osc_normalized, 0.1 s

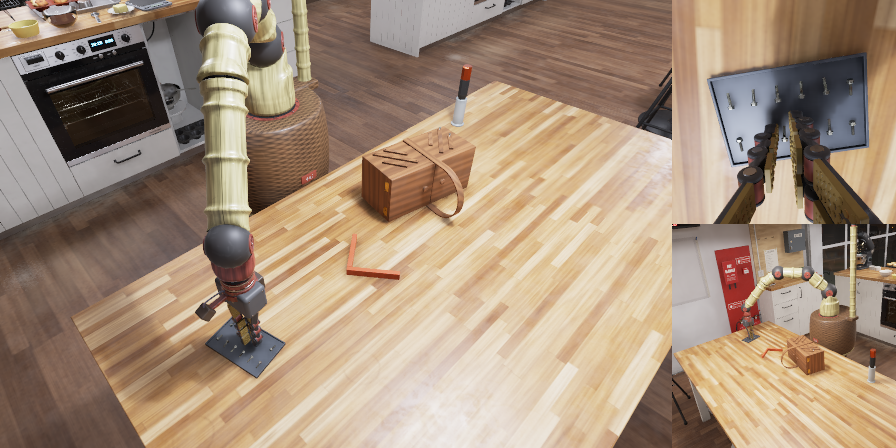R 563 -466 784, 0 0 -100, -99 -13 0, 11. Base. Camera 1090 -685 1587, -55 49 -67, 68 73 -2

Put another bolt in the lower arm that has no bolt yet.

[-0.001, 0.001, -0.007, 0.000, 0.000, 0.000, 0.84, 0.000, 0.000, 0.000]
